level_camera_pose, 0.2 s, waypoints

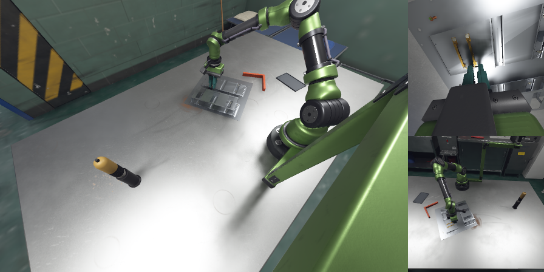R 50 506 652, 1 100 0, 90 -1 -44, 11. Camera 531, 0 85 52, 100 0 0
R512626413501600500590499456011

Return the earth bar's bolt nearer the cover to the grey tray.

R512625413500600500590500456009
